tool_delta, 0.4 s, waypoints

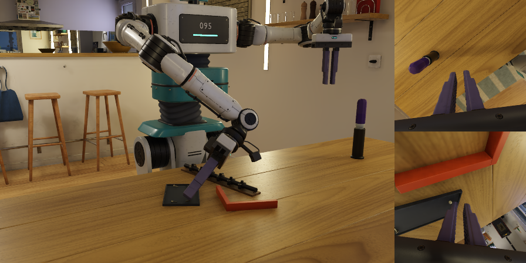R -21 348 893, -60 65 -46, 8 -53 -84, 13. L 480 92 1345, 0 100 0, -100 0 -2, 15. Base. Camera 379, 0 20 98, 100 0 0

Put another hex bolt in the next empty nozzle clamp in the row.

R497501495505501485500 L500500500501500499500 B500500500
